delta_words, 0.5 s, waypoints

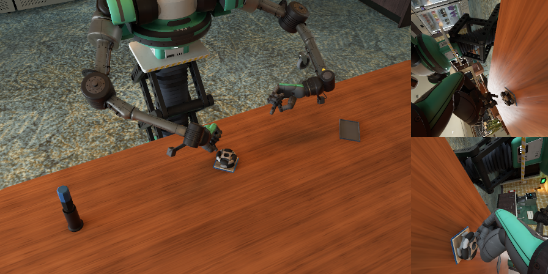R 53 984 939, 55 84 7, -18 4 98, 0, tips 21 44 80, 17 48 124, 6 43 74, -10 40 66, -22 38 60. L 259 906 1055, -62 40 -67, 71 -7 -70, 0, tips 21 -44 81, 17 -47 124, 7 -44 74, -10 -40 66, -23 -39 60. Base. Camera 1810, 1 70 71, 100 -2 0

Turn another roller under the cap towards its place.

R right 1 down 12 tipaway 0t500500500i500500500m500500500r500500501l500500500 L right 0 tipaway 0t500500500i500499501m500500499r500499499
